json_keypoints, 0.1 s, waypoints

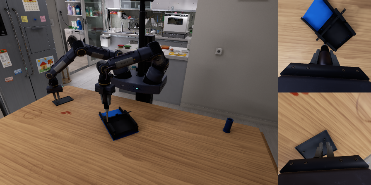R 456 -552 37, 0 0 -100, 67 -74 0, 11. L 578 9 210, 0 0 -100, 1 100 0, 32. Base. Camera 1300 501 723, -83 -32 -46, -37 93 3
{"right": {"points": [456.3, -552.5, 156.7, 445.9, -540.5, 36.7, 467.0, -563.8, 36.6]}, "left": {"points": [577.2, 8.7, 330.3, 577.8, 34.8, 210.4, 577.3, -16.9, 210.3]}, "base": [0.0, 0.0, 0.000]}

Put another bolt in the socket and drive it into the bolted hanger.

{"right": {"points": [455.9, -553.2, 157.2, 445.9, -540.3, 37.3, 467.2, -563.5, 37.1]}, "left": {"points": [577.8, 10.0, 326.3, 577.8, 30.7, 206.2, 577.1, -11.1, 206.3]}, "base": [0.2, 0.4, -0.001]}
